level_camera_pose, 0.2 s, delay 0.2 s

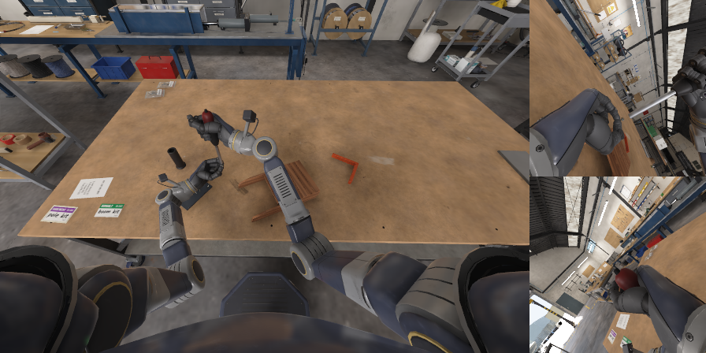R -222 333 401, -97 -4 -23, -23 -5 97, 0, tips 35 65 102, 20 38 68, 5 37 68, -9 32 64, -21 31 62. L -152 529 414, 98 -20 0, 0 0 -100, 0, tips 17 -41 106, 19 -53 108, 6 -45 62, -10 -43 56, -22 -42 51. Base. Head 0 55. Camera 698, 0 82 57, 100 0 0
R444583350403496477477495597000t500500500i500500500m500500500r500500500l500500500 L462632353598480500500500400000t500500500i500500500m500500500r500500500l500500500 B500500500 E500500

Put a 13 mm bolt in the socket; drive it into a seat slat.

R445586350403497477477494597000t498506496i501508487m500506488r498509490l499509487 Lt503484489i504515489l501500500
